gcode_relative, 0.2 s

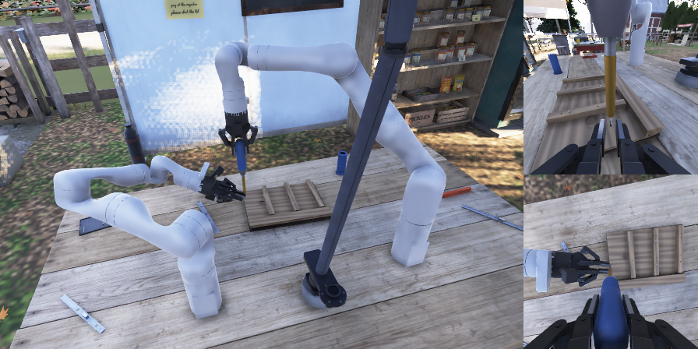R 420 134 1052, 0 -1 -100, -18 -98 1, 32. L 427 158 849, -32 -88 -36, -94 34 0, 14. Camera -545 268 1596, 81 -17 -56, -24 -97 -5

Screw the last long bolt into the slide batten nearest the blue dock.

T1 G91 G1 X0.0 Y0.0 Z0.0 A0.0 B0.0 C0.0 S22.3
T2 G91 G1 X3.3 Y9.4 Z0.0
